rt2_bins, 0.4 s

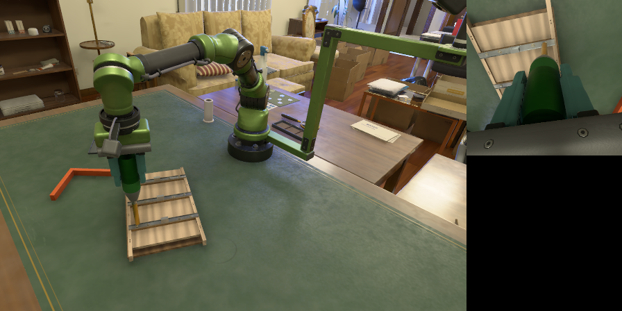R 521 130 954, -2 -7 -100, 91 -42 1, 38. Camera 721 629 1331, -60 -60 -53, -73 69 5

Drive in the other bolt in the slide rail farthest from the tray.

0 129 129 122 126 129 128 179
